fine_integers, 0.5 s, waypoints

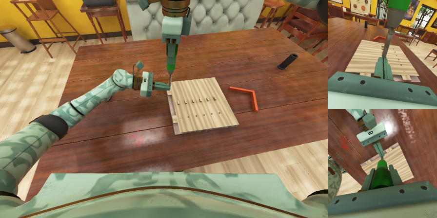R 522 -27 262, -2 0 -100, 99 -17 -2, 37. L 520 -17 107, 0 -98 -22, -100 0 0, 2. Base. Head 0 60. Camera 175 0 500, 50 0 -87, 0 -100 0
52198,-2704,26217,-23930,-20215,263,3705,51954,-1686,10651,13743,-13686,10998,155,0,0,0,14,10457

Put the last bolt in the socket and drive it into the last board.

52222,-2616,26025,-19169,-24766,252,2032,51951,-1691,10806,13701,-13652,11036,0,-2,16,0,8,10456
